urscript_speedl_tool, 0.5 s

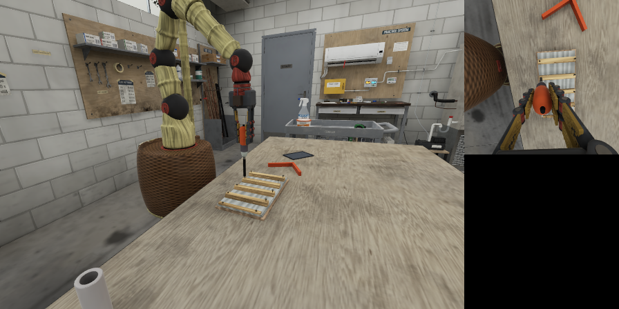R 40 181 803, 2 100 0, 87 -2 -49, 33. Base. Camera 1141, -1 29 96, 100 3 0

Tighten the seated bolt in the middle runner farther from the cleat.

speedl(in_tool([0.001, -0.001, 0.005, 0.00, 0.00, 0.00]), a=5)
rq_move(209)
set_base([0.000, 0.000, 0.000])
